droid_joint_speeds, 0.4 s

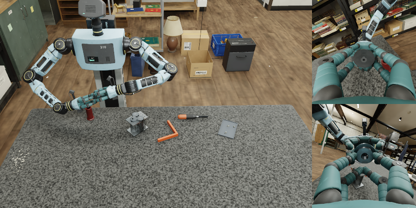R joints 40 48 -71 100 2 50 122, 412 -2 215, 0 95 30, 93 -11 35, 29, tips 19 -21 130, 19 24 130, -19 2 128, -19 -8 129. L joints 42 54 -51 118 121 -45 10, 407 11 237, 0 -96 -29, -93 11 -35, 48, tips 19 32 131, 19 -32 131, -19 -32 131, -19 32 131. Torso joints 658. Base. Camera 1596 346 1146, -77 1 -63, 2 100 0

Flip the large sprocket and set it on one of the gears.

[0.00, 0.00, 0.00, 0.00, 0.00, 0.00, 0.00, 0.87, 0.000, 0.000, 0.000, -0.003, 0.000, -0.002, 0.000, 0.000, 0.000, 0.000, 0.000, 0.000, 0.00, 0.00, 0.00, 0.00, 0.00, 0.00, 0.00, 0.66, 0.002, -0.013, 0.000, 0.000, 0.013, 0.000, 0.000, 0.013, 0.000, 0.000, -0.012, 0.000, 0.000, 0.000, 0.000, 0.000]
